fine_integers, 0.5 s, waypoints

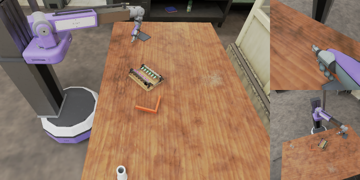R 669 277 804, 52 -26 -82, -85 -2 -53, 0, tips 64 95 80, 22 31 62, 5 28 64, -11 29 68, -27 37 72. Base. Camera 653 -1021 1655, -1 66 -75, 100 2 0
66879,27677,80380,-19360,20396,-8444,0,6420,9539,7970,2215,3059,6250,518,2802,6408,-1099,2909,6756,-2749,3677,7246,0,0,0

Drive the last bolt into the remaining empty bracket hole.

73261,28787,83780,-22713,16345,-10031,0,6358,9600,7928,2167,3195,5989,510,3038,5687,-1155,3033,6154,-2766,3669,7010,16,54,0
